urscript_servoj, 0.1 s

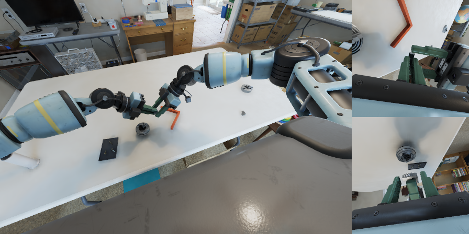R joints 116 36 -113 91 -44 38 115, 530 -62 160, -2 71 -71, -100 -3 0, 44. L joints 104 25 -96 87 -64 37 44, 529 -46 162, 1 -77 -64, 2 -64 77, 6. Torso joints 438. Base. Head -20 53. Camera 166 -25 581, 56 -21 -80, -34 -94 0
servoj([2.0311, 0.6220, -1.9776, 1.5829, -0.7644, 0.6717, 2.0049]) # right
rq_move(152) # right
servoj([1.8077, 0.4417, -1.6828, 1.5155, -1.1167, 0.6489, 0.7733]) # left
rq_move(240) # left
set_torso([0.438])
set_base([0.000, 0.000, 0.0000])
set_head([-0.3491, 0.9262])

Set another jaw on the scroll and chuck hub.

servoj([2.0407, 0.6371, -1.9756, 1.5900, -0.7617, 0.6840, 2.0029]) # right
rq_move(139) # right
servoj([1.8089, 0.4413, -1.6831, 1.5160, -1.1171, 0.6484, 0.7746]) # left
rq_move(255) # left
